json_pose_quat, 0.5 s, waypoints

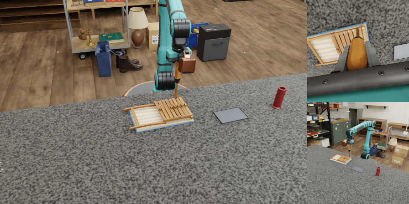R 449 -203 186, 0 0 -100, 27 96 0, 31. Base. Camera 1378 -928 855, -69 43 -58, 53 85 0
{"arm": {"position": [0.449, -0.203, 0.186], "rotation": [0.001, -0.137, -0.991, 0.000], "gripper": 0.031}, "base": [0.000, 0.000, 0.000]}

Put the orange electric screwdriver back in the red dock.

{"arm": {"position": [0.449, -0.203, 0.210], "rotation": [0.000, -0.139, -0.990, -0.003], "gripper": 0.000}}
